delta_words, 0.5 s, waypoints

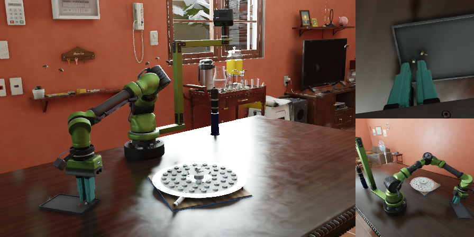R -281 441 997, 1 100 3, -95 0 30, 11. Camera 1228, -1 21 98, 100 3 0

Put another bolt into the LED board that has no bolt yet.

R down 10 ccw 1 open 1
